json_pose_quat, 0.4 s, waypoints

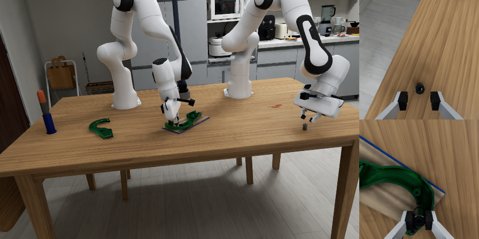R 481 -76 52, 7 18 -98, 97 -24 2, 17. L 620 492 55, 19 -54 -82, -94 -34 0, 35. Camera 1608 -130 519, -92 6 -38, 9 99 -7
{"right": {"position": [0.481, -0.076, 0.052], "rotation": [0.051, -0.785, -0.612, -0.081], "gripper": 0.017}, "left": {"position": [0.620, 0.492, 0.055], "rotation": [0.174, 0.780, -0.548, 0.246], "gripper": 0.035}}

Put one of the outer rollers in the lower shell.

{"right": {"position": [0.481, -0.076, 0.042], "rotation": [0.048, -0.786, -0.612, -0.075], "gripper": 0.014}, "left": {"position": [0.620, 0.492, 0.054]}}
